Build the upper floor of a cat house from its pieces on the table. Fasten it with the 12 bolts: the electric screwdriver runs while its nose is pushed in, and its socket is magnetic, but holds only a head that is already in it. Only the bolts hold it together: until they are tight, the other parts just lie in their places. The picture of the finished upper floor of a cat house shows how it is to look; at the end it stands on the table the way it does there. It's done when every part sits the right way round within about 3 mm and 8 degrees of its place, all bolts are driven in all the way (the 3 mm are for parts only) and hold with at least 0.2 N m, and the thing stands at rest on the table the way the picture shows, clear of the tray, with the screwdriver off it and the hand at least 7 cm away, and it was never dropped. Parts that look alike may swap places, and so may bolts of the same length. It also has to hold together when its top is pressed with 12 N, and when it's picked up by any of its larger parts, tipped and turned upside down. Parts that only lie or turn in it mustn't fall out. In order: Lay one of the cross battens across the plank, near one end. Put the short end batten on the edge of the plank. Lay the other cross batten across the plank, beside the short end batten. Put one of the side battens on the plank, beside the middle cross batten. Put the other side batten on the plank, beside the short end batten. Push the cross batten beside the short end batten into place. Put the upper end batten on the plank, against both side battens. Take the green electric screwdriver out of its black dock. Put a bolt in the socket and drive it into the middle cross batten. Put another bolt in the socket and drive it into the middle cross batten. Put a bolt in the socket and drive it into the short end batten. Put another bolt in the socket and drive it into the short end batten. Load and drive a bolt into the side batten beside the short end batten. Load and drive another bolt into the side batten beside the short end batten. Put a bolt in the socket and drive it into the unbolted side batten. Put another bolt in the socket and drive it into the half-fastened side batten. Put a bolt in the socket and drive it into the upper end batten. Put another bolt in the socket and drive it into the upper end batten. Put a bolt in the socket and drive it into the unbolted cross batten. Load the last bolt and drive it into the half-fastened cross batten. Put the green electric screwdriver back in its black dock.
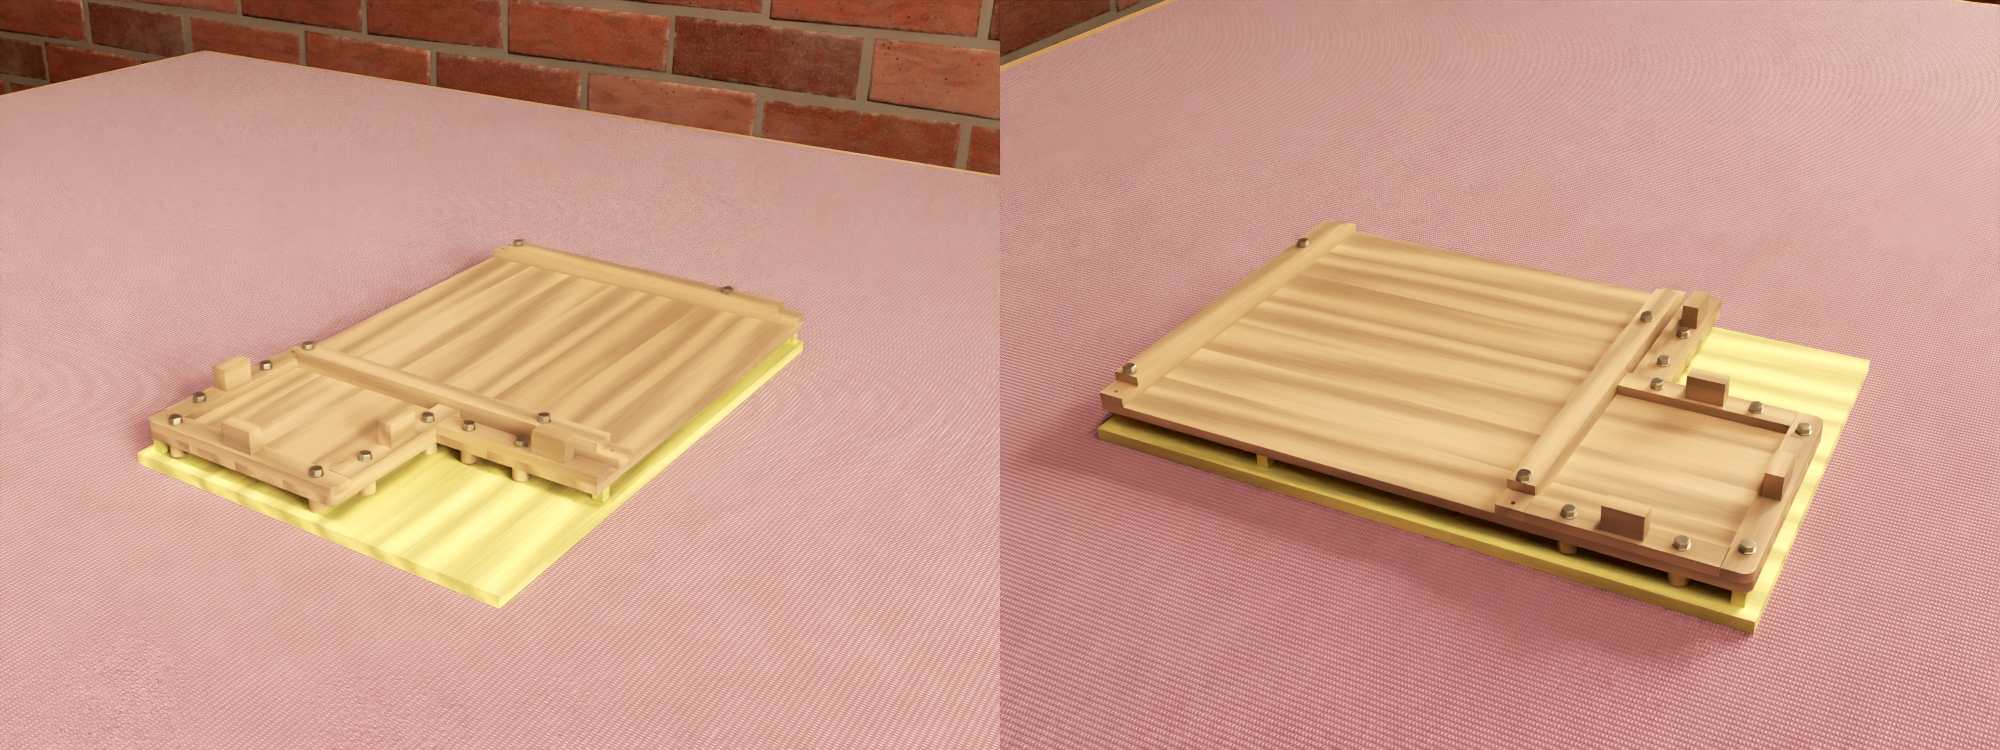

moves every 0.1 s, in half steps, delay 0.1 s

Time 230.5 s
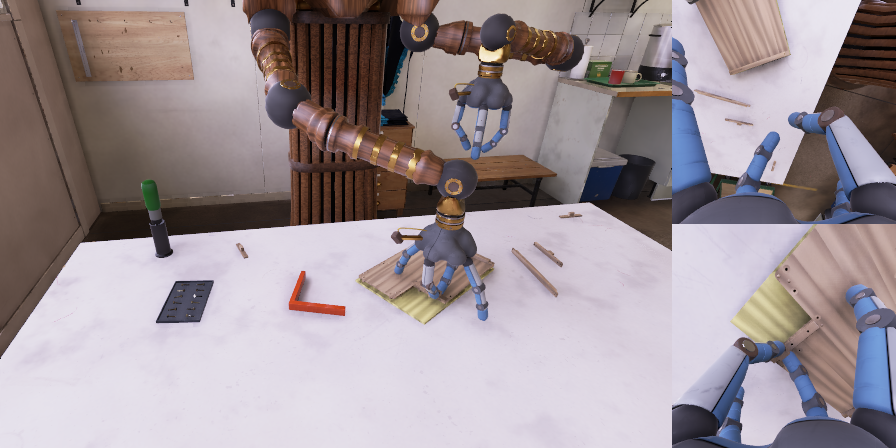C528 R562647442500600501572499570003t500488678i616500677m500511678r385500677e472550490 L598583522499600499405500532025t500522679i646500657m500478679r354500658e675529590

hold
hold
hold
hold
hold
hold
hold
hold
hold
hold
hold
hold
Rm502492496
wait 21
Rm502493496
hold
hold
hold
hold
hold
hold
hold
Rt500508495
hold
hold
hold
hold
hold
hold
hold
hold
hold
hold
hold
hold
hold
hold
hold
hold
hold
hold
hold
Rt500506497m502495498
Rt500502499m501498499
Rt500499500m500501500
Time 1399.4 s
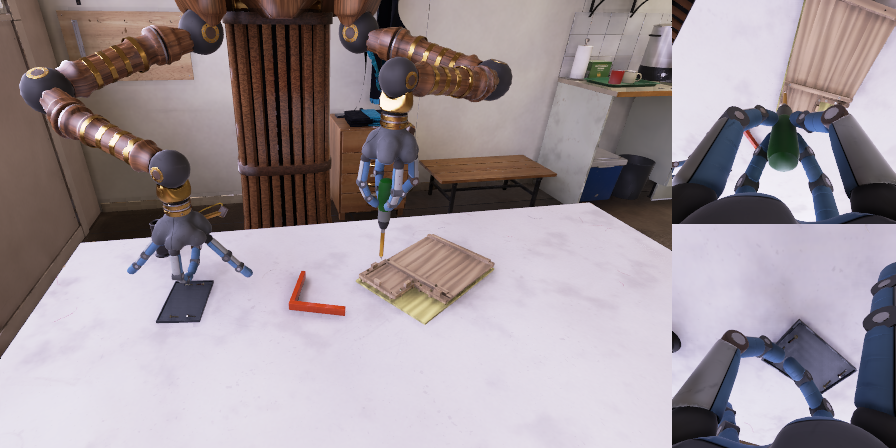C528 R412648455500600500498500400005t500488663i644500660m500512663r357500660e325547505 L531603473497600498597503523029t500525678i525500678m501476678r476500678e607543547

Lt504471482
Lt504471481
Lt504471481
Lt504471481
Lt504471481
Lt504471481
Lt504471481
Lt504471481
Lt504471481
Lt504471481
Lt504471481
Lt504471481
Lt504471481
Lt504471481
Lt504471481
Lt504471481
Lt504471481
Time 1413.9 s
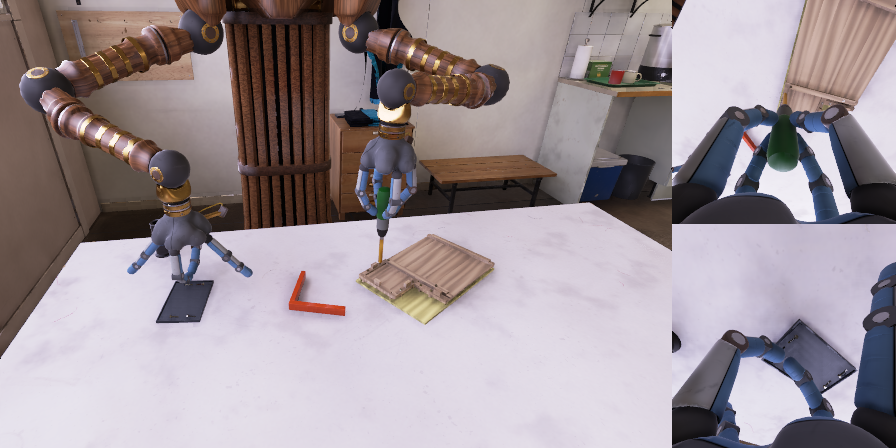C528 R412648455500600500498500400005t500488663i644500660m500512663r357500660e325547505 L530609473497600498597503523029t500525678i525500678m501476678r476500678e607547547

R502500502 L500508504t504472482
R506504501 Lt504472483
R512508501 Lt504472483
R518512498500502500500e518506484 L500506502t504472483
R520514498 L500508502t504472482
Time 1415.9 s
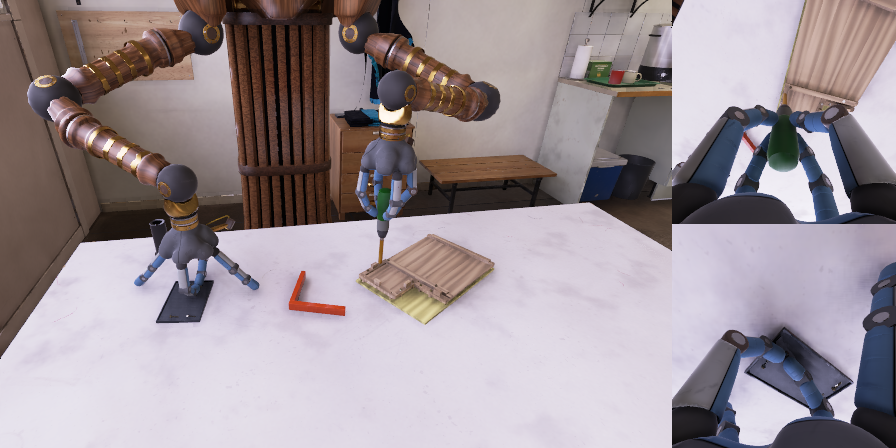C528 R416655451500600500497500400004t500488663i644500660m500512663r357500660e331551502 L531609473497600498597503523029t500525678i525500678m501476678r476500678e603559549

R494498503 L498508502t504472483
R492498503 Lt504472482
R494498503 Lt504472483
R496498504 Lt504472483
R496498504 Lt504472482
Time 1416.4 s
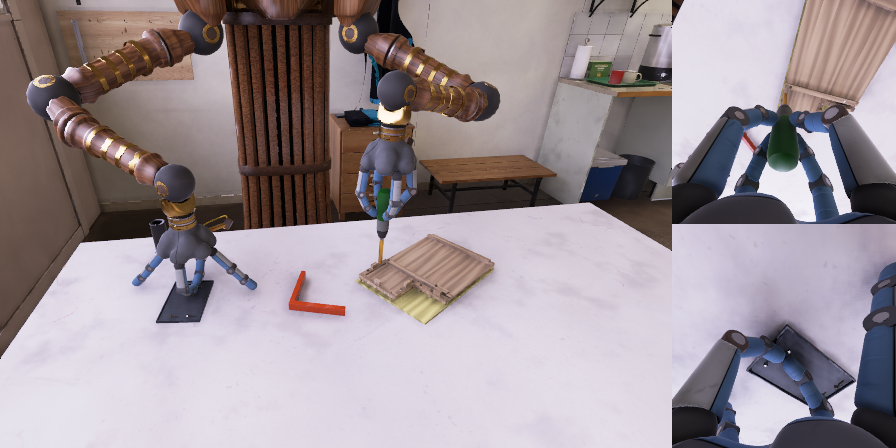C528 R414655451500600500497500400004t500488663i644500660m500512663r357500660e330551502 L531609473497600498597503523029t500525678i525500678m501476678r476500678e603559549

Lt504472482
Lt504472482
L500508504t504472483r531502481
Lt504472482m500539472
Lt504472482
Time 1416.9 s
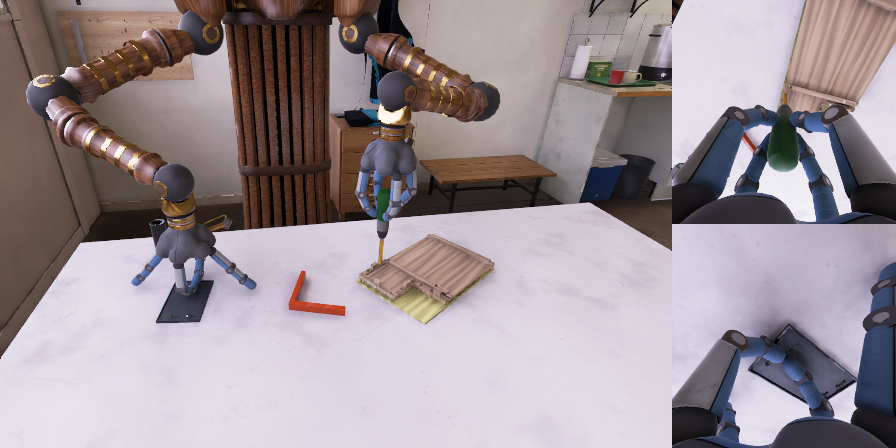C528 R414655451500600500497500400004t500488663i644500660m500512663r357500660e329551503 L531610473497600498597503523029t500525678i525500678m501476678r476500678e603559549

Lt504472482i459500472
R502502500 Lt504472482
Rt500502500i502500498m500498500r497500498 Lt504472483
R500502502t500504500m500495500 Lt504472482
Rt500504501 Lt504472482
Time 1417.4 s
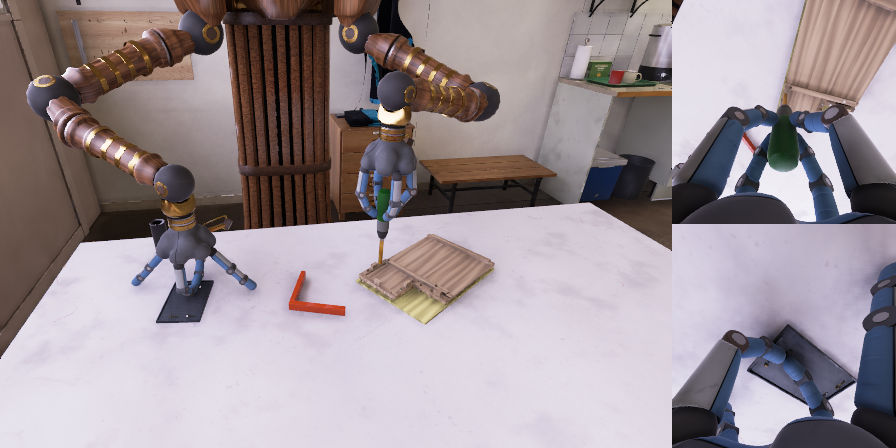C528 R414655451500600500497500400003t500489662i643500660m500512663r356500659e330551502 L531610473497600498597503523029t500525678i525500678m500476678r476500678e603559549

Rt500499500m499500500 Lt504472482r531501480
Rt500502499i502500498m500497498r501500501 L500508502t504472482i459501472
Rt500504497i499500501m500493495r507500506 Lt504472482
Rt500506497i495500504m500492495 Lt504472483i460501473
Ri492500506r508500506 Lt504472483
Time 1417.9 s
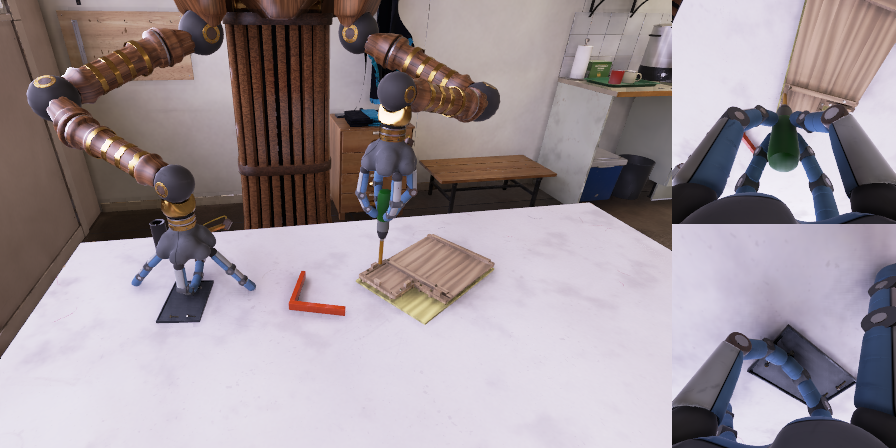C528 R414655451500600500497500400000t500493662i641500662m500508662r358500661e330551503 L531610473497600498597503523029t500525678i525500678m500476678r476500678e603559549

Rt500504497i492500506r508500506 Lt504472482
Ri492500506r508500506 Lt504472482i459501472
Ri492500505r508500505 L498506502t504472482
Ri494500504r508500505 Lt504472482i460501472
Rr508500505 Lt504472482
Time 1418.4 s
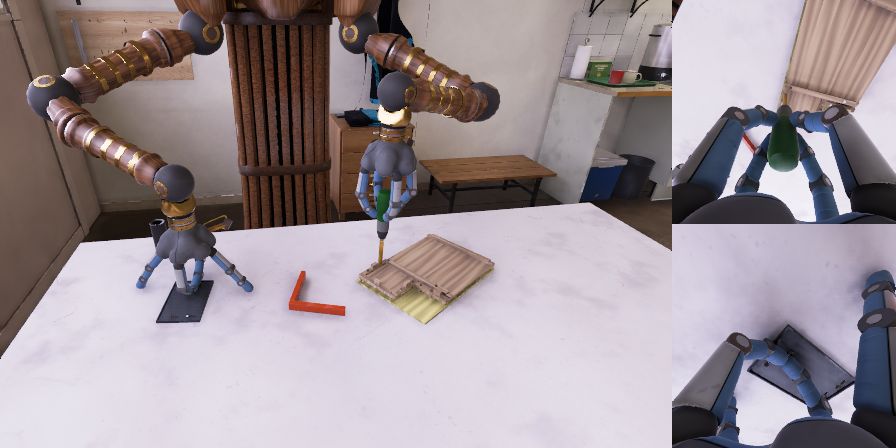C528 R414655451500600500497500400000t500493662i634500668m500507662r366500667e330551503 L531610473497600498597503523029t500525678i525500678m500476678r476500678e603559549

Rt500502499i493500505m500496497r508500505 L500508502t504472482
Ri495500503r508500505 Lt504472482m501539472
Ri498500501r508500505 Lt503472482i457504468m506539472r533497480
R502500502i499500500r508500505 Lt503473483i460510470m514538473r535491480
R500494502i495500503 Lt503473483i463514471m519538473r536487479
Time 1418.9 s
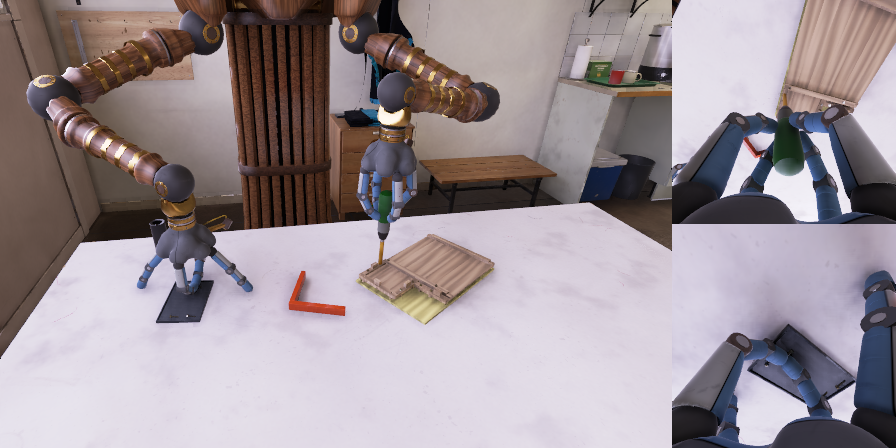C528 R414655451500600500497500400000t500493662i634500668m500507662r368500668e330551503 L531610473498600498597503524027t500524677i518492676m487477677r472508678e603559549

R498486500t500501499i494500504m500497498 Lt502473484i468514477m518538473r537487479
R498480500i494500504r504500502e498486496 Lt502473483i467514476m518539472
R500474502i497500502r499500500 L498508504t502472482m515539472r536489478
R500474502i499500500r497500498 Lt502472482i461506474m506539473r532495480
R500480502i502500499r496500498 Lt503472482i459501473m498538473r529500481
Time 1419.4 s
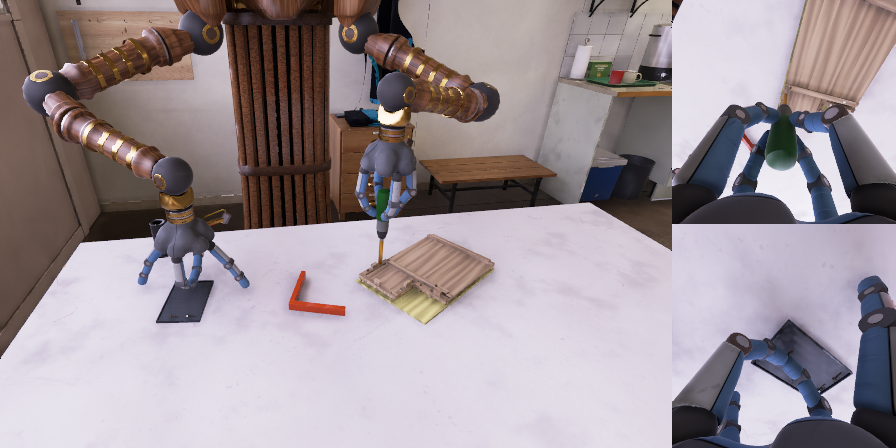C528 R414651451500600500497500400000t500493662i628500671m500507662r374500672e329548502 L531610473498600498597503523029t500525678i527504679m506476677r479497677e603559549

R502490502i503500498r497500498 Lt503473483i458499473r527503482
Ri503500498r497500498 Lt503473483i458498472m495538473
Ri502500498m500498499 Lt503472483m495538473r528503482
Rr498500499 Lt503472483i458498473m495538473r528503482
Ri502500499r498500499 Lt503472483
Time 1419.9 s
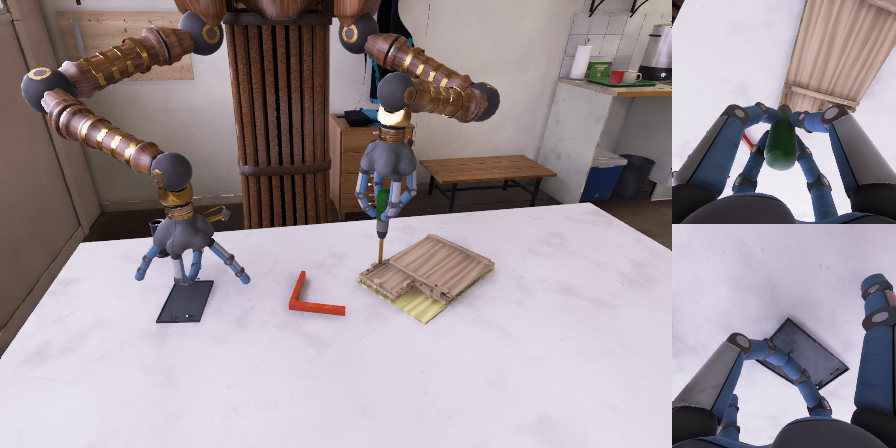C528 R414648451500600500497500400000t500493662i630500669m500507662r370500669e328547502 L531610473497600499597503523029t500525677i527504678m506476677r479497677e603559549

L500508502t503472483i458498473m496539473r529503481
Lt504472483m496539473r529503481
Rr500500499 Lt504472483i458498473r529504481
Lt504472483m496538473
Ri500500499r499500499 Lt504472482i459498473
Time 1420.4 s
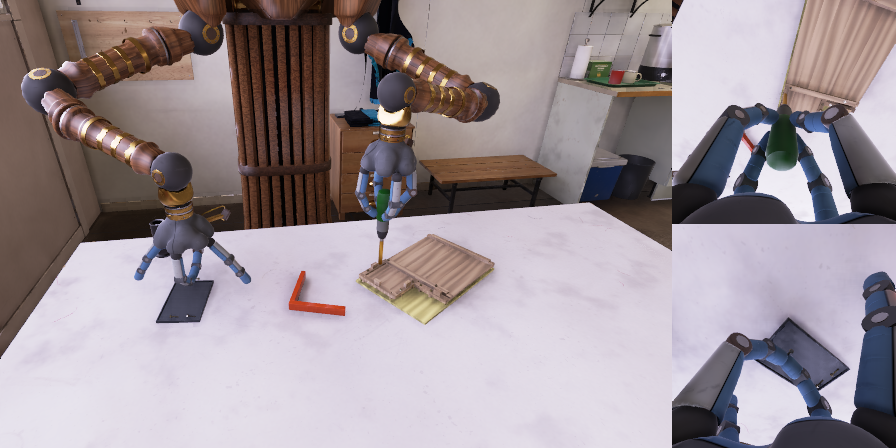C528 R414648451500600500497500400000t500493662i632500668m500507662r368500668e328547502 L531610473497600499597503523029t500525678i526503678m504476678r478498677e603559549

Lt504472482
Ri501500499 Lt504472482
Lt504472482m498539473
Lt504472482
Rt500501500 Lt504472482i459498473
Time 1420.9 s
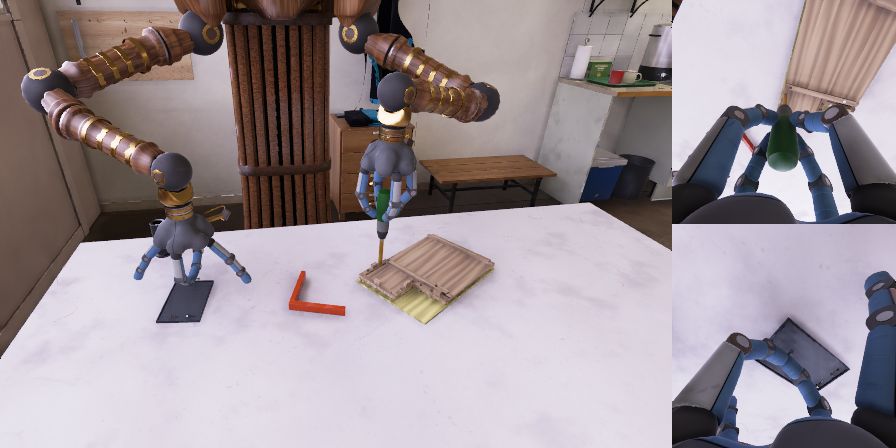C528 R414648451500600500497500400000t500493662i633500667m500507662r367500667e328547502 L531610473497600498597503523029t500525678i525501678m502476678r477500678e603559549

Lt504472482m498539473r531503480
Lt504472482
Lt504472482
Lt504472482
Lt504472482
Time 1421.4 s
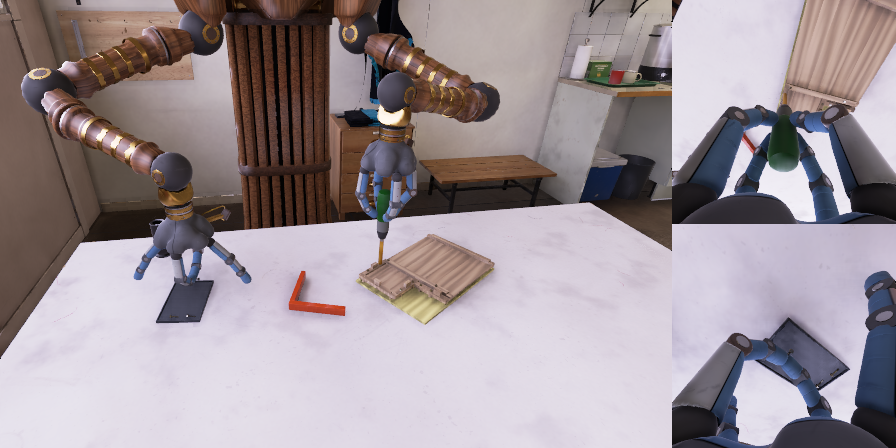C528 R414648451500600500497500400000t500493662i633500667m500507662r367500667e328547502 L531610473497600498597503523029t500525678i525500678m500476678r476501678e603559549

Lt504472482r532501480
Lt504472482
Lt504472482
Lt504472482
Lt504472482
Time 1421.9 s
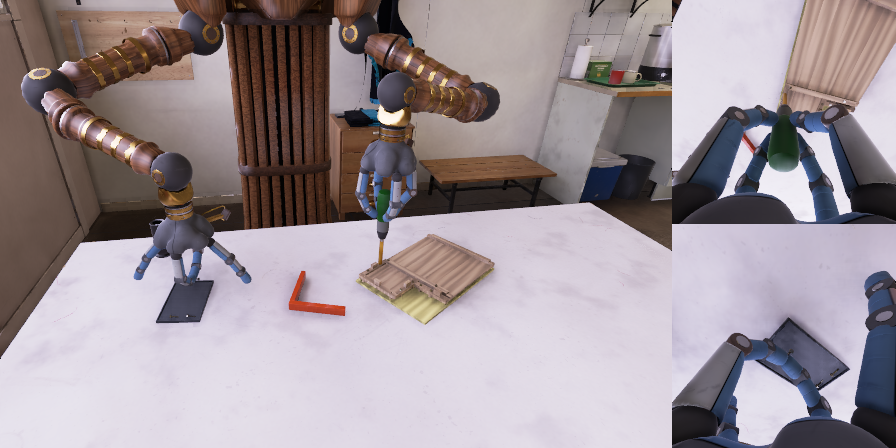C528 R414648451500600500497500400000t500493662i633500667m500507662r367500667e328547502 L531610473497600498597503523029t500525678i525500678m500476678r476501678e603559549

Lt504472482
Lt504472482i460500473
Lt504472482
Lt504472482
Lt504472482
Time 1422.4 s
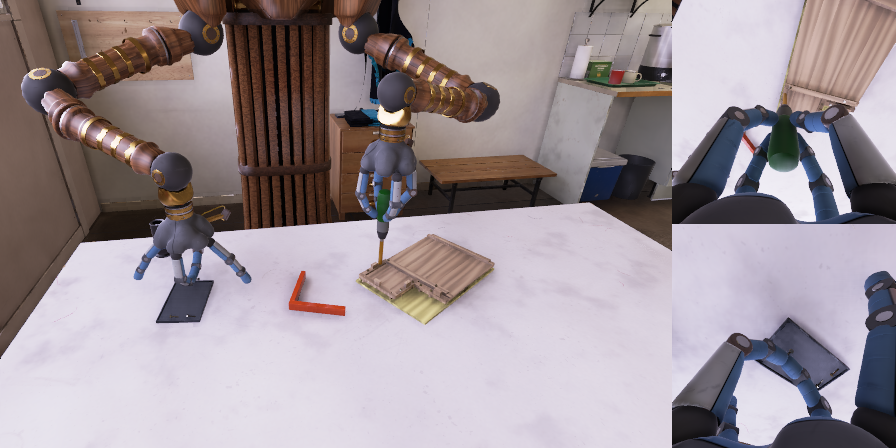C528 R414648451500600500497500400000t500493662i633500667m500507662r367500667e328547502 L531610473497600498597503523029t500525678i525500678m500476678r476501678e603559549

Lt504472482
Lt504472482
Lt504472482
Lt504472482
Lt504472482r532501479
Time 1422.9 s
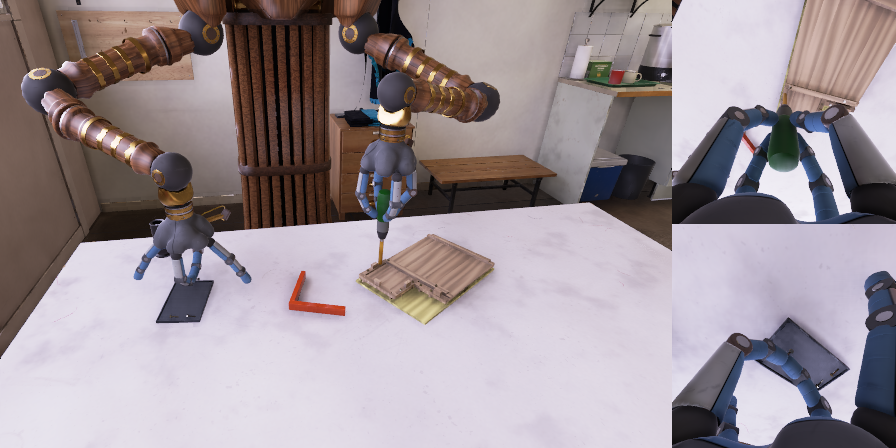C528 R414648451500600500497500400000t500493662i633500667m500507662r367500667e328547502 L531610473497600498597503523029t500525678i525500678m500476678r476501678e603559549

Lt504472482
Lt504472482
Lt504472482
Lt504472482
Rm499497498 Lt504472482
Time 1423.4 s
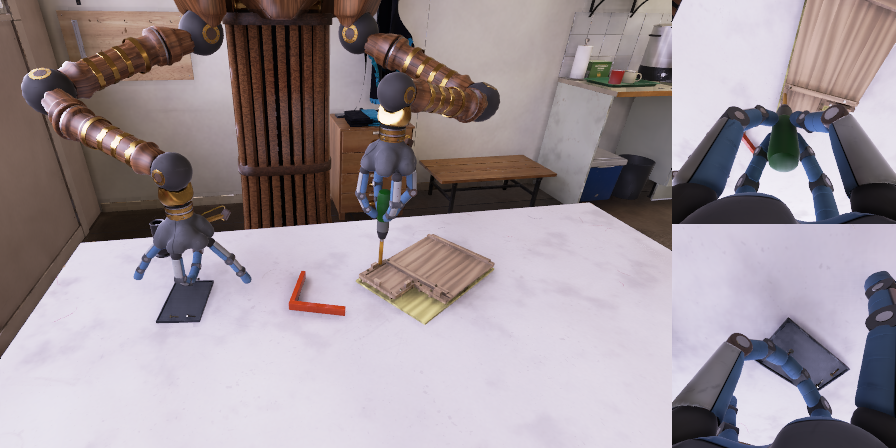C528 R414648451500600500497500400000t500493662i633500667m500507662r367500667e328547502 L531610473497600498597503523029t500525678i525500678m500476678r476501678e603559549

Lt504472482
Lt504472482
Rm500498498 Lt504472482
Lt504472482
Lt504472482r532500479
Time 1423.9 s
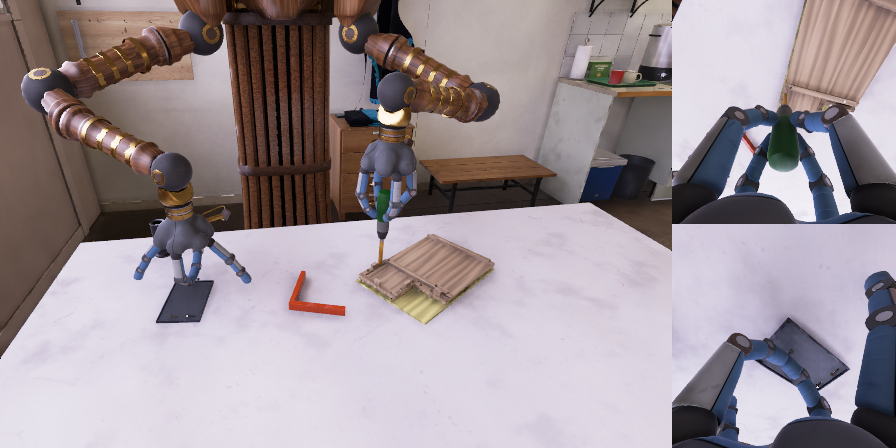C528 R414648451500600500497500400000t500493662i633500667m500507662r367500667e328547502 L531610473497600498597503523029t500525678i525500678m500476678r476501678e603559549

Lt504472482
Lt504472482
Lt504472482
Lt504472482
Lt504472482
Lt504472482
Lt504472482
Lt504472482
Lt504472482
Lt504472482
Lt504472482
Lt504472482
Lt504472482
Lt504472482
Lt504472482
R504494502 Lt504472482r533500479e500494498
R512486503 L500506502t504472482e504484496
R525468509 L502502502500500502500t504472482e508480499
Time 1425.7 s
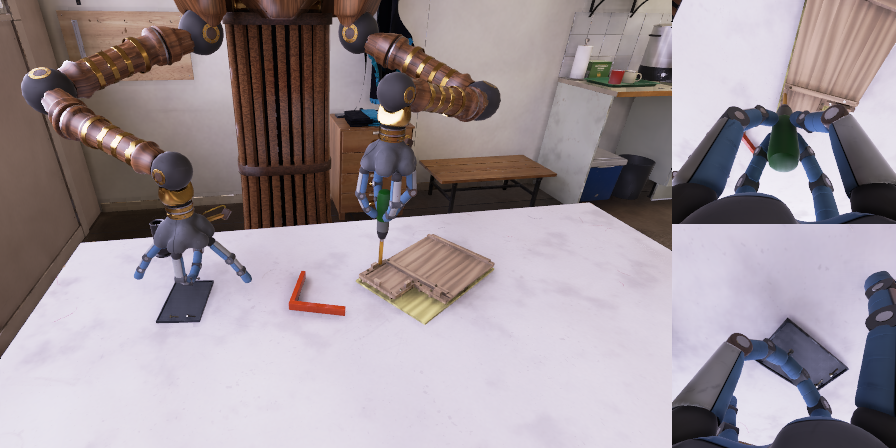C528 R415647451500600500497500400000t500493662i633500667m500507662r367500667e328547502 L531610473497600498597503523029t500525678i525500678m500476678r476500678e604558549

R540448516 L506500503498500504500t504472482e511482507
R554434516502498496500 L517498504497500510500t504472482
R564432519507496487500m501497498 L527498507496500519500t504472482e523514544
R571438521511494473500 L537502510495500525500t504472482
R573448522518490458500e492534517 L544508513495500529500t504472482
